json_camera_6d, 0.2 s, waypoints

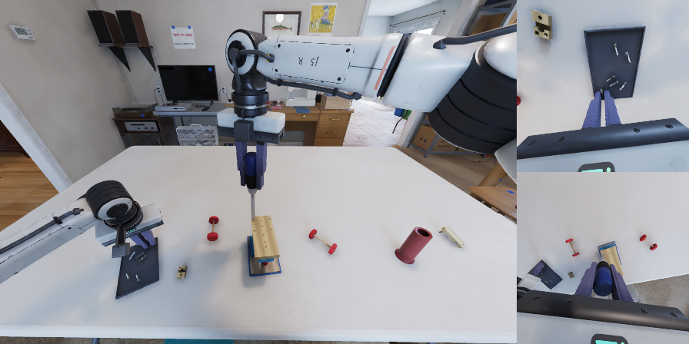R -15 24 424, 0 84 54, 94 19 -29, 30. L -344 220 541, -18 64 75, -85 29 -45, 9. Base. Camera 496, 0 -84 -54
{"right": {"position": [-0.015, 0.024, 0.424], "rotation": [0.351, -0.506, 0.788, 0.937, 0.191, -0.294], "gripper": 0.030}, "left": {"position": [-0.344, 0.220, 0.541], "rotation": [0.501, 0.716, -0.486, -0.846, 0.288, -0.448], "gripper": 0.009}, "base": [0.000, 0.000, 0.000]}

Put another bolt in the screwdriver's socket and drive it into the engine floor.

{"right": {"position": [-0.015, 0.023, 0.424], "rotation": [0.350, -0.507, 0.787, 0.937, 0.187, -0.296], "gripper": 0.000}, "left": {"position": [-0.344, 0.221, 0.541], "rotation": [0.501, 0.719, -0.481, -0.846, 0.292, -0.446], "gripper": 0.000}, "base": [0.000, 0.000, 0.000]}
